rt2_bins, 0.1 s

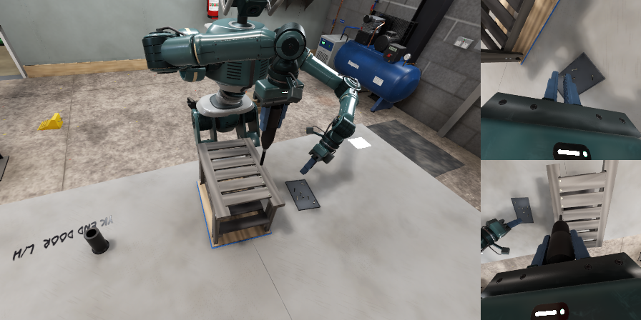R 494 -114 388, -1 0 -100, 0 -100 0, 37. L 488 102 124, 0 -49 -87, -35 82 -46, 12. Base. Camera 914 -435 735, -63 36 -69, 41 90 10

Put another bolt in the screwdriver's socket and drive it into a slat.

0 129 127 127 128 128 128 254 137 131 119 150 121 103 227 128 128 128
